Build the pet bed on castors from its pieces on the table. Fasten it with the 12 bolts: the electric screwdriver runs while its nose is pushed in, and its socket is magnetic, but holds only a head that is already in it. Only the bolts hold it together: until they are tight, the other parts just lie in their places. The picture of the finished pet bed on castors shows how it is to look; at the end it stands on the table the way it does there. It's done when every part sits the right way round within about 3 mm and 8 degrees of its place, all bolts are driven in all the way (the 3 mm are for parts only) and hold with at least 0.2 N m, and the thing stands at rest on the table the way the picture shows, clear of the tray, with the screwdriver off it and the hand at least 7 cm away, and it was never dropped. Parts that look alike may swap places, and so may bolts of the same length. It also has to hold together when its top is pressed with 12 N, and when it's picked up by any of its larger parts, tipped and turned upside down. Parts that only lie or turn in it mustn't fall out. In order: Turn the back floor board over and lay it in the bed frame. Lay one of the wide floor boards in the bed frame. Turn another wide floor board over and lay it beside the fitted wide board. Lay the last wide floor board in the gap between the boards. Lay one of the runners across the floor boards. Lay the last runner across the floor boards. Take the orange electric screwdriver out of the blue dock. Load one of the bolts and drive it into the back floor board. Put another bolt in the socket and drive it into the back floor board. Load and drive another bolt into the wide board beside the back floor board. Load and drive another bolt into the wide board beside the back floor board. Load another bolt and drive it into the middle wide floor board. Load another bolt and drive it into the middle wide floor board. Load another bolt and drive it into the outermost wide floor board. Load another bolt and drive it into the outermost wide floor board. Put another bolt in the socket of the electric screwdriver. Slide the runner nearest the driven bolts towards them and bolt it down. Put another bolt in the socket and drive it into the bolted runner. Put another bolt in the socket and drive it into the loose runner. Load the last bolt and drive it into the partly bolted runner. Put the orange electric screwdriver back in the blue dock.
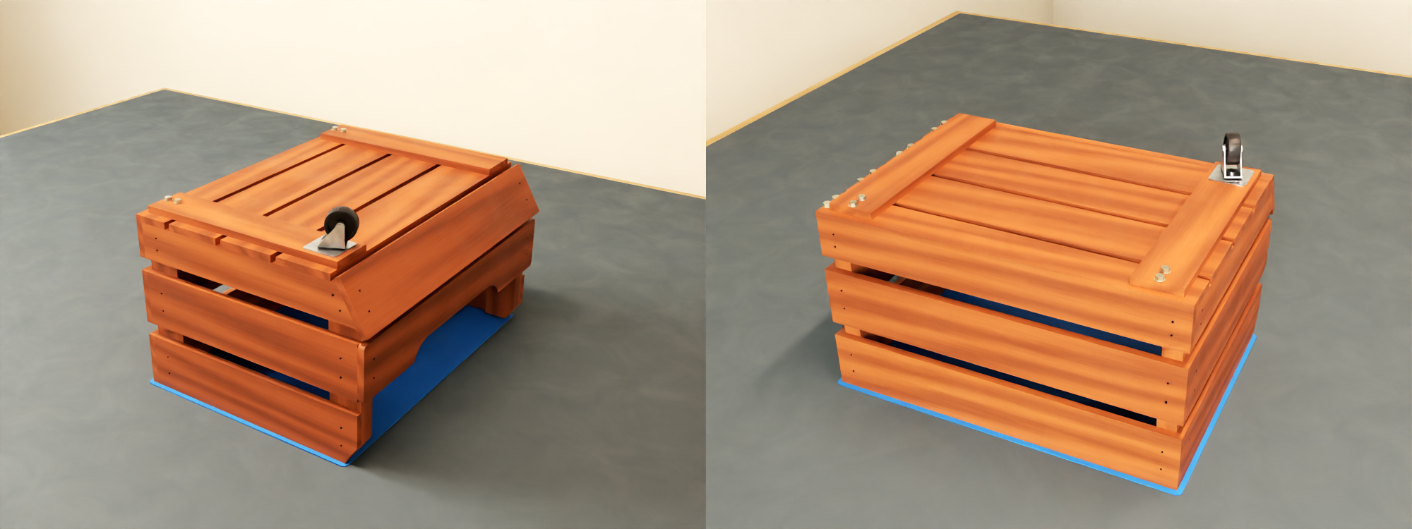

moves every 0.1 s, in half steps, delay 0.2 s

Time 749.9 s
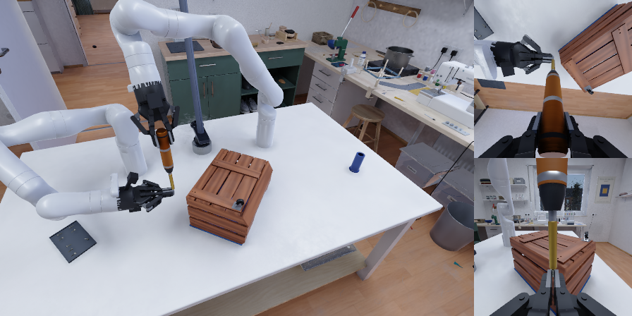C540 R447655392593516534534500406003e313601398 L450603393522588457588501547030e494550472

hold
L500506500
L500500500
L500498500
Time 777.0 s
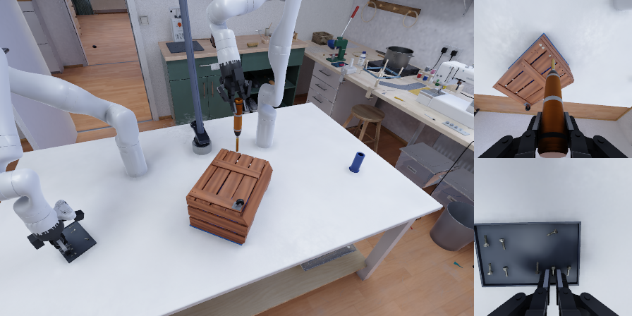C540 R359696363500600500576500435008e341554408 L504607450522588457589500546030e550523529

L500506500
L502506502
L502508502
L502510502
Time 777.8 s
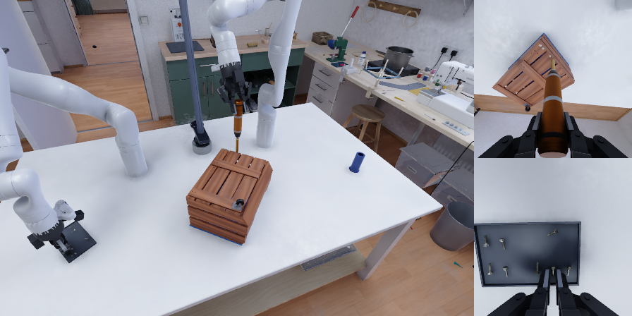C540 R359696363500600500576500435008e341554408 L505609450522587456589501546030e550523529

hold
hold
hold
hold
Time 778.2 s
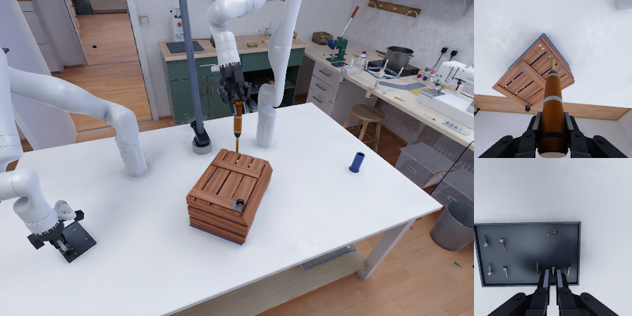C540 R359696363500600500576500435008e341554408 L504609450522587456589501546030e550523529

hold
hold
hold
hold
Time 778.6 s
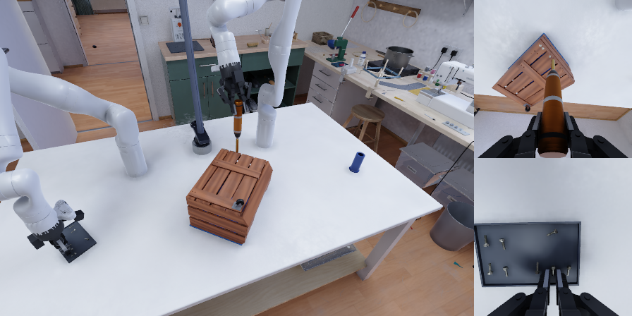C540 R359696363500600500576500435008e341554408 L504609450522587456589501546030e550523529

hold
L502508502
hold
hold
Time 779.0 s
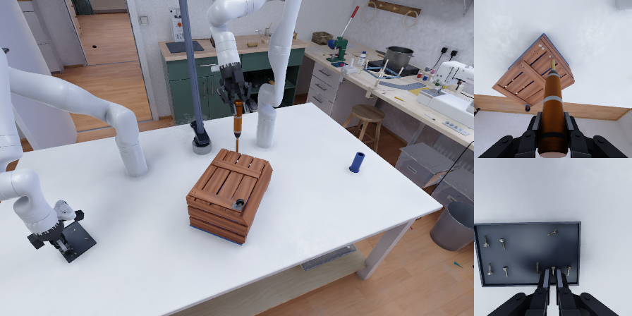C540 R359696363500600500576500435008e341554408 L504609450522587456589501546030e550523529

hold
hold
hold
hold
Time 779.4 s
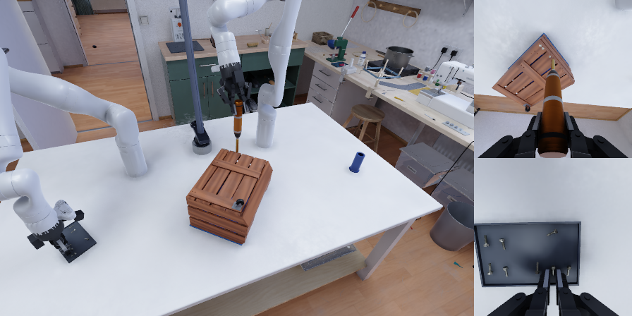C540 R359696363500600500576500435008e341554408 L504609450522587456589501546030e550523529

hold
hold
hold
hold
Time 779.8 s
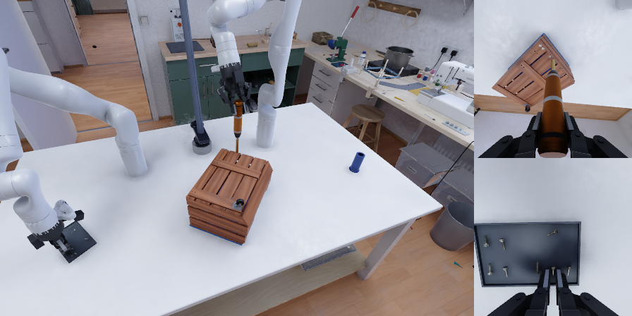C540 R359696363500600500576500435008e341554408 L504609450522587456589501546030e550523529

R500502500500500500495
hold
hold
R500502500500500500495
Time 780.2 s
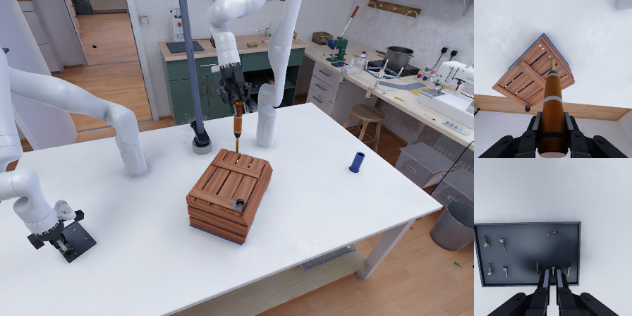C540 R359696363500600500576500435008e341554408 L504609450522587456589501546030e550523529

hold
hold
hold
hold
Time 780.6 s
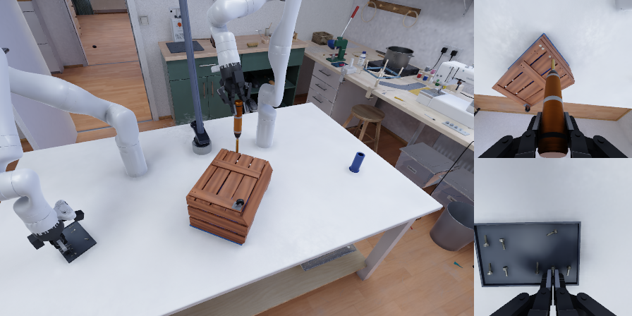C540 R360696363500600500576500435002e341554408 L504609450522587456589501546030e550523529

hold
hold
hold
hold
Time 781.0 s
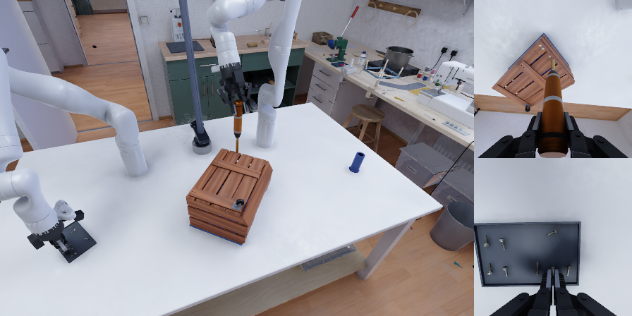C540 R360696363500600500576500435002e341554408 L504609450522587456589501546030e550523529

hold
hold
R500502500500500500506
hold
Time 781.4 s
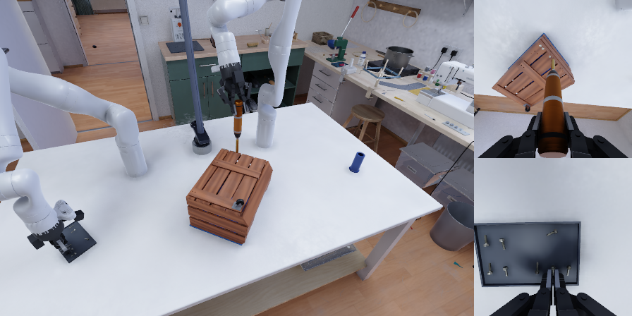C540 R360696363500600500576500435002e341554408 L504609450522587456589501546030e550523529

hold
hold
hold
hold
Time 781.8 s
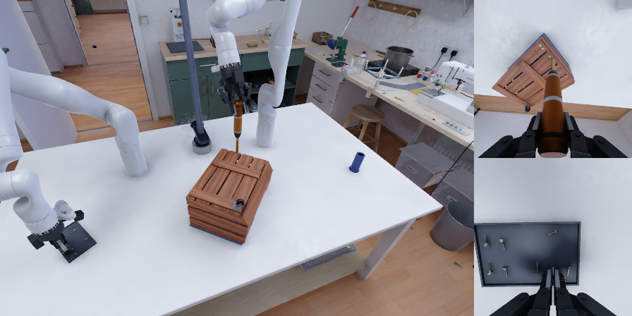C540 R360696363500600500576500435002e341554408 L504609450522587456589501546030e550523529

hold
hold
hold
hold
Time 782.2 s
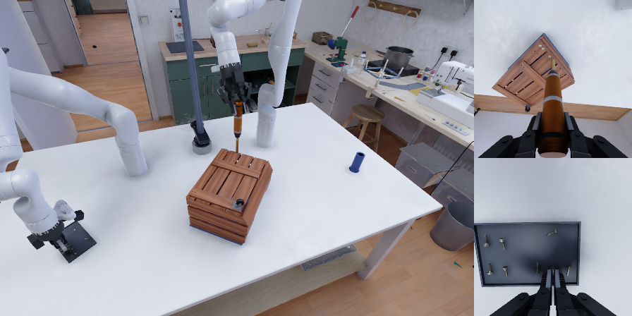C540 R360696363500600500576500435002e341554408 L504609450522587456589501546030e550523529

hold
hold
hold
hold
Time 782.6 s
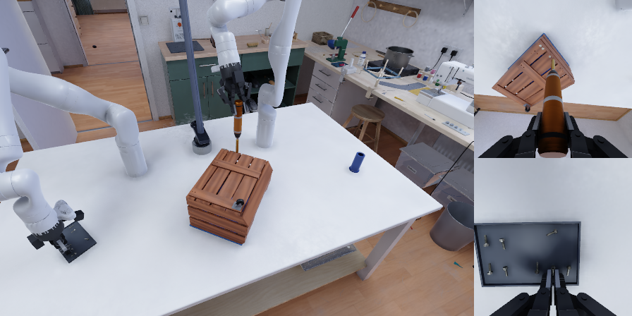C540 R360696363500600500576500435002e341554408 L504609450522587456589501546030e550523529

hold
hold
hold
hold
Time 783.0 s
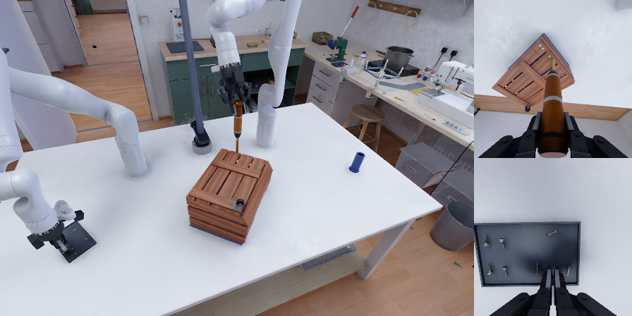C540 R360696363500600500576500435002e341554408 L504609450522587456589501546030e550523529

hold
hold
hold
hold
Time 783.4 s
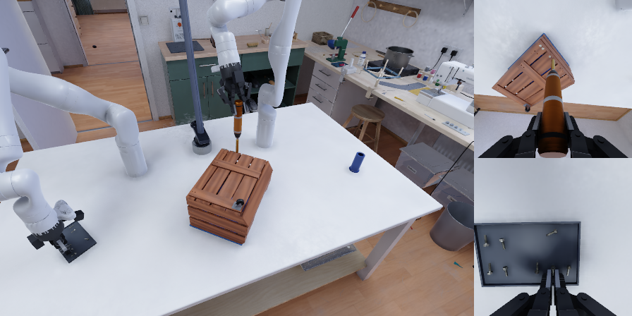C540 R360696363500600500576500435002e341554408 L504609450522587456589501546030e550523529

hold
hold
hold
hold
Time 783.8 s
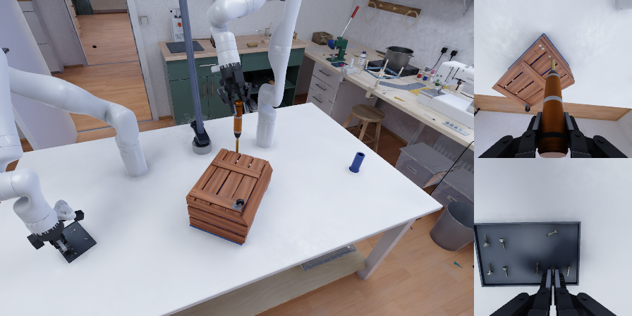C540 R360696363500600500576500435002e341554408 L504609450522587456589501546030e550523529

hold
hold
hold
hold
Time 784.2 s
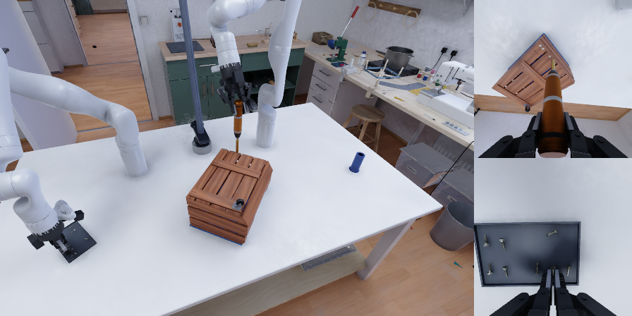C540 R360696363500600500576500435002e341554408 L504609450522587456589501546030e550523529

hold
hold
hold
hold
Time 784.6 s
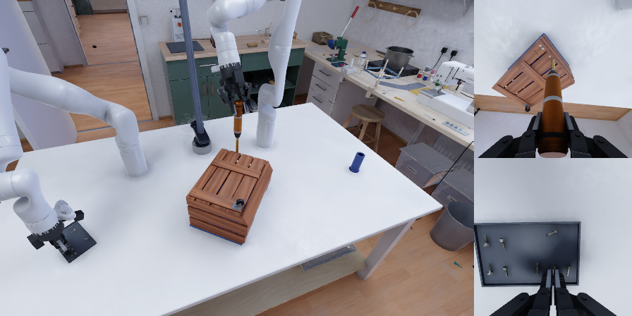C540 R360696363500600500576500435002e341554408 L504609450522587456589501546030e550523529

hold
hold
hold
hold
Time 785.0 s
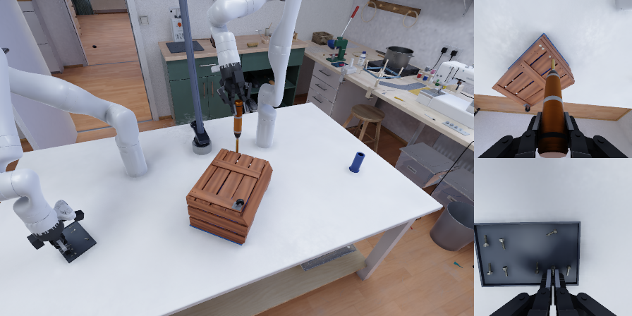C540 R360696363500600500576500435002e341554408 L504609450522587456589501546030e550523529

hold
hold
hold
hold
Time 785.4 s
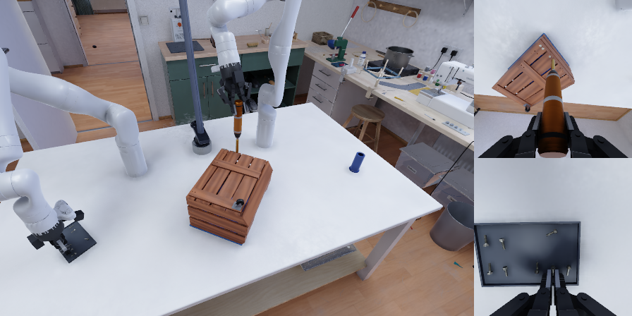C540 R360696363500600500576500435002e341554408 L504609450522587456589501546030e550523529

hold
hold
hold
hold
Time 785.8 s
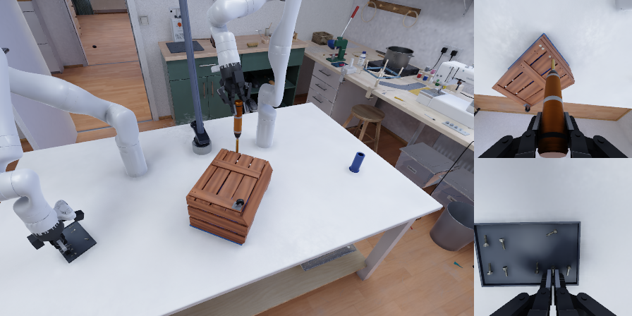C540 R360696363500600500576500435002e341554408 L504609450522587456589501546030e550523529

hold
hold
hold
hold
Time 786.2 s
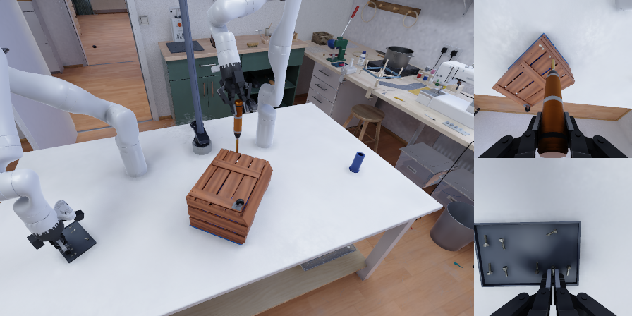C540 R360696363500600500576500435002e341554408 L504609450522587456589501546030e550523529

hold
hold
hold
hold
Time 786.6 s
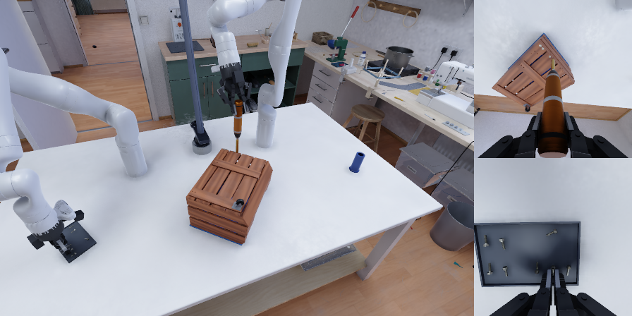C540 R360696363500600500576500435002e341554408 L504609450522587456589501546030e550523529

hold
hold
hold
hold
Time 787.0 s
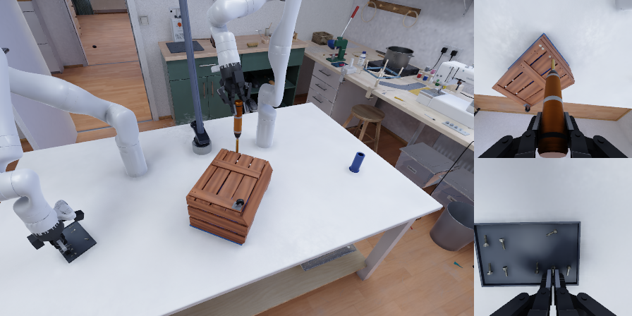C540 R360696363500600500576500435002e341554408 L504609450522587456589501546030e550523529

hold
R500498500
R502492502 L500508502
R506480503500500498500 L500510502
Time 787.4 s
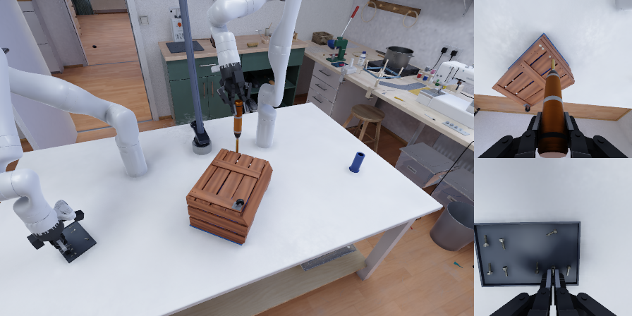C540 R360696363500600500576500435002e341554408 L504609450522587456589501546030e550523529

R521470507503504492500 L500512502
R542466513508508481500
R567464520513510472500
R584462528518512464500 L502510504
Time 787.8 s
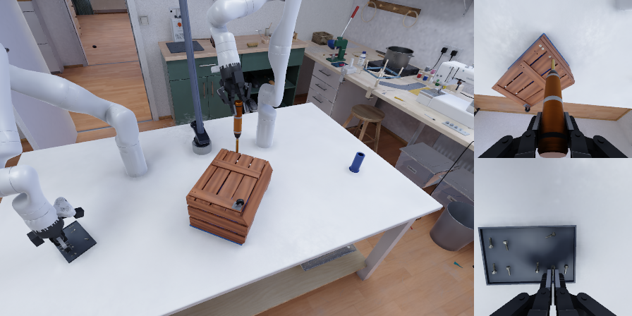C540 R363691364504600501575498434002e339552412 L504610450522587456589501546030e550523529

R594460531519514459500
R593460533521516457500
R593462533523516457500
R593464531523516457500
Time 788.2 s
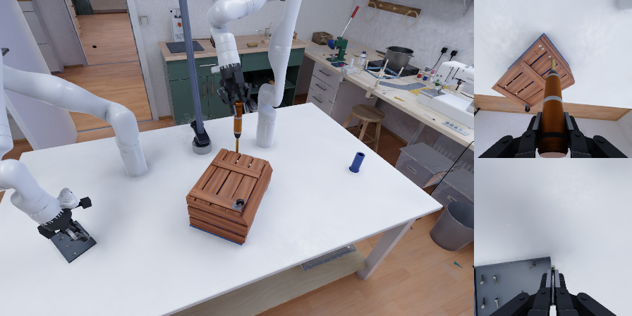C540 R378684369526596510568489427002e333554415 L505610451522587456589501546030e550523530

R596466528525514457500 L502510502
R598466528527512458500
R598462528527512458500
R599460532527512460500
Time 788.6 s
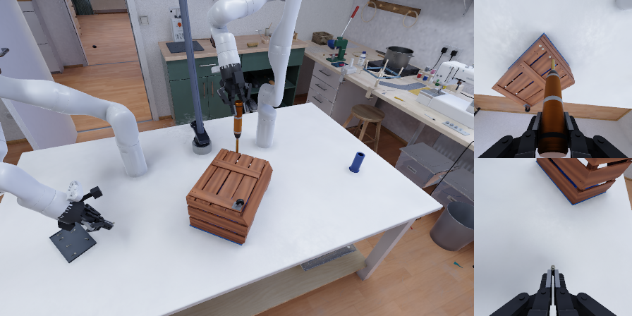C540 R401675376558579521553483417002e321566413 L505610451522587456589501546030e550523530

R597460532527510460500
R597460532529510460500e472576467
R595458533529510460500
R597458534530508462500
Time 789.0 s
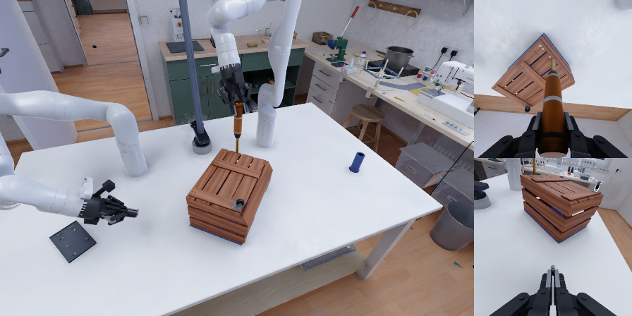C540 R422666382579555529542487410002e315580407 L505610451522587456589501546030e550523530

R589460531528506464500
R576464527524504469500
R553474518517504478500
R532486514510502487500
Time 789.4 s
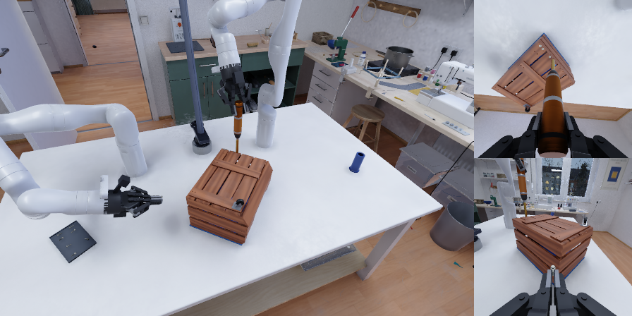C540 R441657389591526533535496406002e312598400 L505610451522587456589501546030e550523530

R513494504505502493500
hold
R500500502
hold
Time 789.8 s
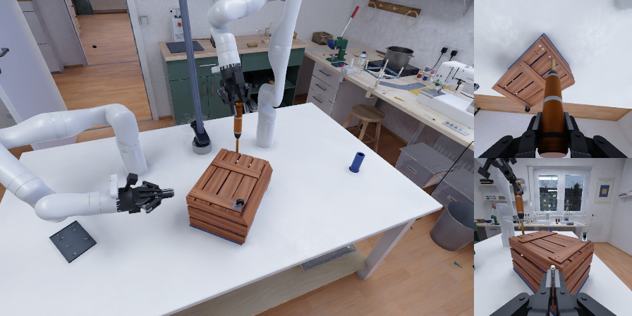C540 R447654391593515533534500406002e312604398 L505610451522587456589501546030e550523530

hold
hold
hold
hold
hold
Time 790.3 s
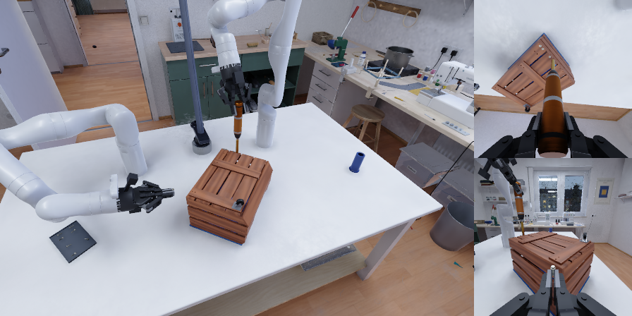C540 R447654391593515533534500406002e311605398 L505610451522587456589501546030e550523530

hold
hold
hold
hold
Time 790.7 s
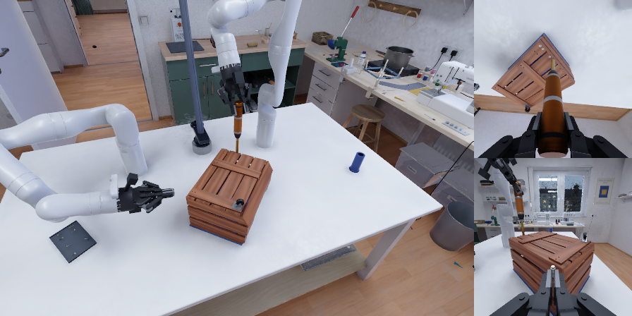C540 R447654391593515533534500406002e312604398 L505610451522587456589501546030e550523530

hold
hold
hold
hold
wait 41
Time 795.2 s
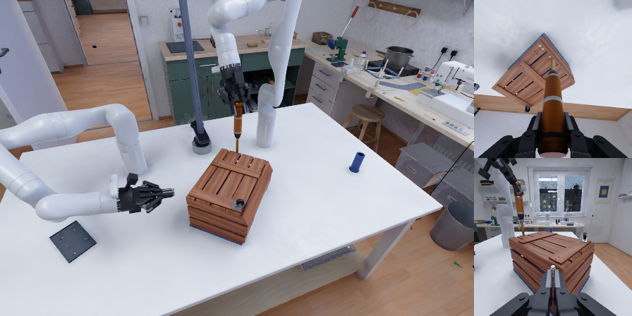C540 R447654391593515533534500406002e312604398 L505610451522587456589501546030e550523530

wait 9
L500506500
L500504500
L500496500
L500486500
L498476498
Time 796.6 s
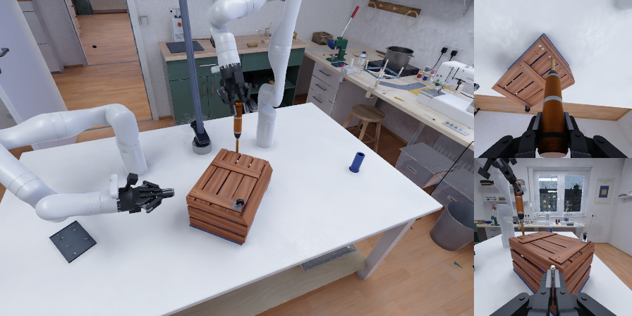C540 R447655391593515533534500406002e312604398 L504610450522587456589501546030e550523529

L493464493
L479472474
L464482450
L447486430
